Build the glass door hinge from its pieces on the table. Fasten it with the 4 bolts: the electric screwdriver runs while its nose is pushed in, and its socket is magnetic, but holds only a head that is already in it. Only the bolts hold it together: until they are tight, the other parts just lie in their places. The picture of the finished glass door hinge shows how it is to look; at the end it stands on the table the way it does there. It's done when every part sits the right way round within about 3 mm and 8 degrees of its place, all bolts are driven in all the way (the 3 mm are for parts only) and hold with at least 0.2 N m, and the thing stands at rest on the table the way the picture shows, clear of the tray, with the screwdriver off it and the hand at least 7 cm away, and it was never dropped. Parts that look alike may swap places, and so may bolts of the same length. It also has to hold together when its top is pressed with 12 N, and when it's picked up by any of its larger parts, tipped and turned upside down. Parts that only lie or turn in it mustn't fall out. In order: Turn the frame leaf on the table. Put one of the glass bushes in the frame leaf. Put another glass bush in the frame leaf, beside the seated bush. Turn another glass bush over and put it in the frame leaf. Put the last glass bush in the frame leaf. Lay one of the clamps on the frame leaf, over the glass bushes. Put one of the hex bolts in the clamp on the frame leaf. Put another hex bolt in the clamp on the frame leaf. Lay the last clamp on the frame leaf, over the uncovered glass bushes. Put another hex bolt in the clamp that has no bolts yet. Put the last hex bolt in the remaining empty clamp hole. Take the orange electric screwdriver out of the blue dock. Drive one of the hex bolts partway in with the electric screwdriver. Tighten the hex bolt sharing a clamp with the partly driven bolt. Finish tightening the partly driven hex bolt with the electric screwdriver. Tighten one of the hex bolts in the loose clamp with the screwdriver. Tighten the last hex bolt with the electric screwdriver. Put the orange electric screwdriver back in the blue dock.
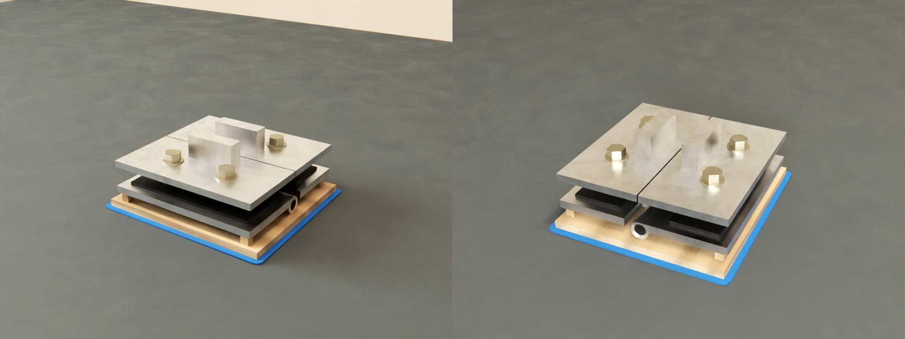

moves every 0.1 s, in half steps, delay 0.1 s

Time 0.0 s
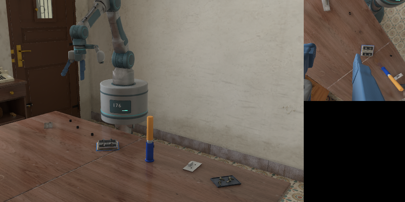C516 R402595695500600500599500490090e435489774

R502498502
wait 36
E500499
E501486
E503459
E505428
E506408
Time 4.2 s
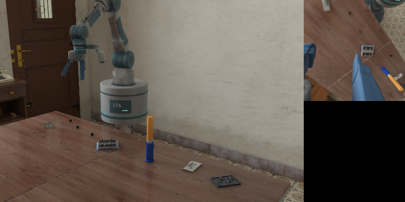C516 R402595695500600500599500490090e435489774

E506410
E505435
hold
hold
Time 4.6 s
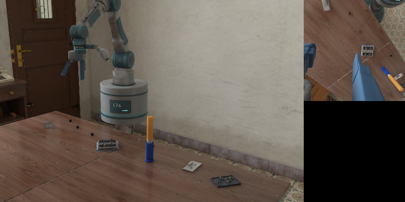C516 R402595695500600500599500490090e435489774

hold
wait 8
E499502
E492517
E479543
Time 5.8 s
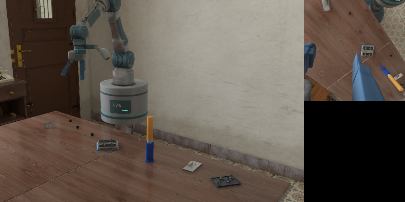C516 R402595695500600500599500490090e435489774

E463576
E449608
E437633
E430648
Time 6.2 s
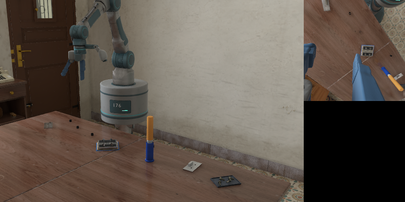C516 R402595695500600500599500490090e435489774

E427653
E430647
E438630
E451604
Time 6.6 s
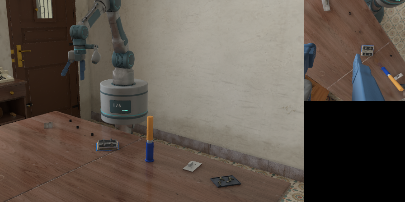C516 R402595695500600500599500490090e435489774

E467570
hold
hold
hold
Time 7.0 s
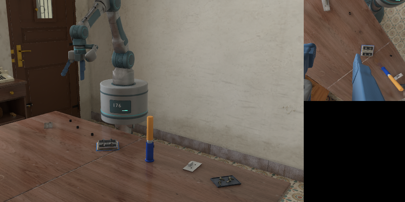C516 R402595695500600500599500490090e435489774

hold
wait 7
E501499
E514490
E541470
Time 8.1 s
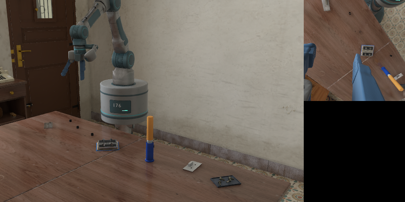C516 R402595695500600500599500490090e435489774

E574447
E600428
E610422
E598430
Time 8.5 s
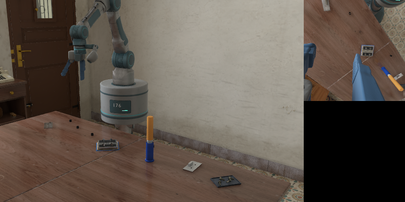C516 R402595695500600500599500490090e435489774

E569451
hold
hold
hold
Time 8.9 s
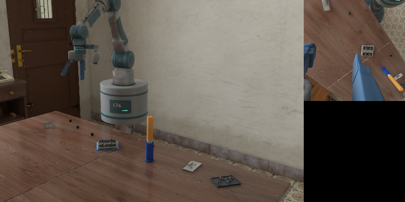C516 R402595695500600500600500490090e435489774

hold
hold
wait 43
R504496502 B500500498
R508496499500498500500 B500500497
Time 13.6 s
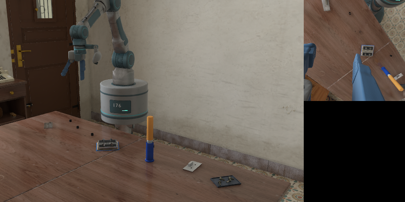C516 R402595695500600500599500490090e435489774

R512498499 B500500495
R516498496500498500500 B500500493
R518498496500496500500 B500500491
R520498496500496500500 B500500490
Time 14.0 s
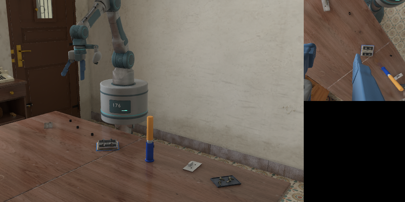C516 R402595695500600500599500490090e435489774

R522498496500496500500 B500500489
R525496493498494500500 B500500487
R527496491498492500500 B500500485
R529498491500494500500 B500500484
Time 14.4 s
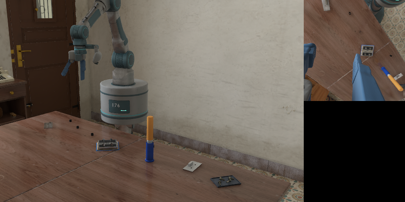C516 R402595695499600500600501490090e436489774

R533498489500494500500 B500500483
R535498489500492500500 B500500481
R537498490500492500500 B500500480
R539498488500492500500 B500500479
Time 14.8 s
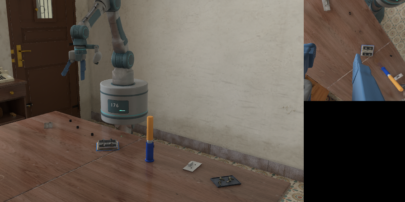C516 R402595695499600500600501490090e435489774

R539496488500492500500 B500500479
R541496486500490498500 B500500478
R543498486500490498500 B500500477
R543498488500490500500 B500500476
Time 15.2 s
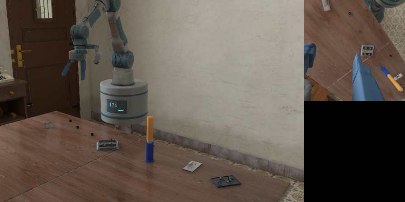C516 R403595694500600500600500491090e435489774

R545498488498490500500 B500500475
R545498486498490500500 B500500475
R545498486500490500500 B500500475
R545498486500490498500 B500500475
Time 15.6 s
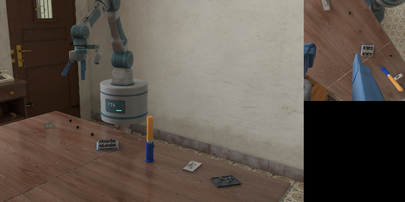C516 R403595695499600500600501491090e435489775

R545498486500490498500 B500500475
R545496486500490500500 B500500475
R545496486500490500500 B500500476
R545498486500490500500 B500500476
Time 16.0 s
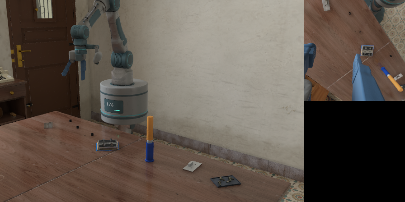C516 R403595695499600500600501491090e434489775

R543498486498490498500 B500500476
R541498488498490498500 B500500477
R541498488500492500500 B500500478
R539498489500492500500 B500500478
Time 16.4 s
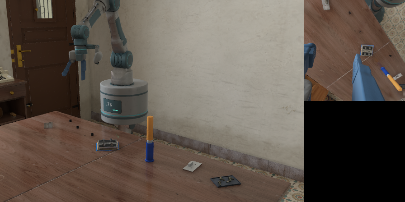C516 R403595695499600500600501491090e434489775

R537498489500492500500 B500500479
R533496489500492498500 B500500481
R533496489500492498500 B500500482
R531498491500492500500 B500500483
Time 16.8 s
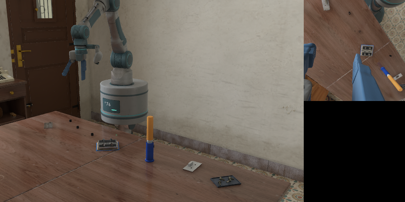C516 R403595694500600500600500491090e434489775

R530498493500494500500 B500500484
R526498494498496500500 B500500485
R522498494498496500500 B500500487
R520498496500494500500 B500500489
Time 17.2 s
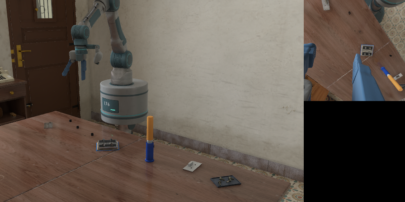C516 R403595694499600500600501490090e434489775

R518498496 B500500490
R516498497500496498500 B500500492
R512498497 B500500494
R508496499 B500500495
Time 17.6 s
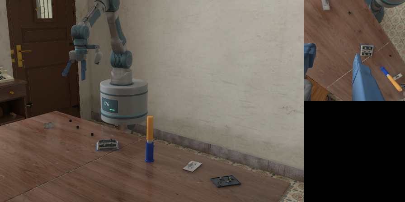C516 R404595694500600500600500491090e434489775

hold
R502498502
hold
hold
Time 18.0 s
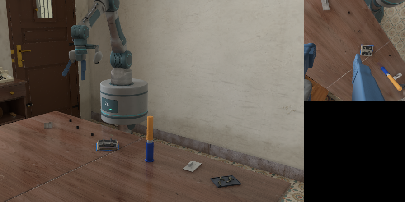C516 R403595694500600500600500491090e433489775

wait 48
R502500502500500500460
R510508499500498500460
R520520496500494500460
R536538493500490498478
